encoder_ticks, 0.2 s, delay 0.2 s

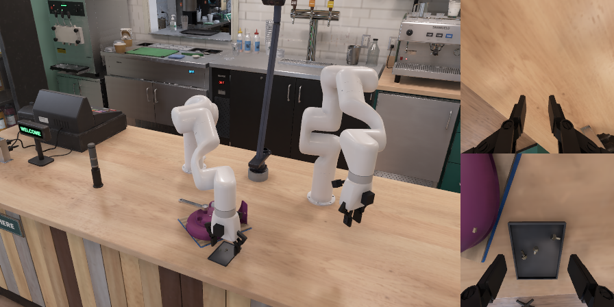R joints 34 54 9 70 -8 57 -131, 578 100 33, 1 1 -100, 10 100 1, 89. L joints -12 -8 -13 131 -2 57 -149, 437 507 197, 0 0 -100, -81 59 0, 35. Camera 1584 590 962, -81 -38 -44, -43 90 0
2438,2658,2145,2842,1954,2693,561,89,1915,1954,1899,3538,2026,2700,348,35

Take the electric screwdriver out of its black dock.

2405,2523,2140,2985,1972,2684,617,52,1966,1975,1975,3563,2042,2656,587,10
